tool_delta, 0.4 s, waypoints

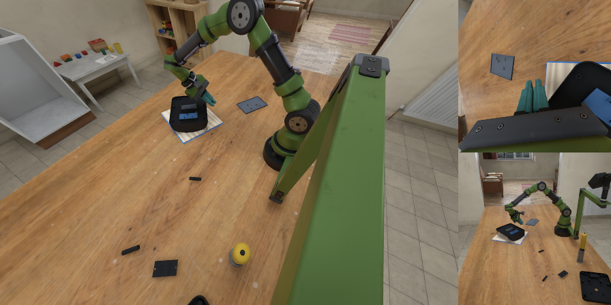R -79 440 607, 58 81 8, -53 45 -71, 6. Camera 537, 0 81 59, 100 0 0

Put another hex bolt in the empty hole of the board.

R493546462477490543494
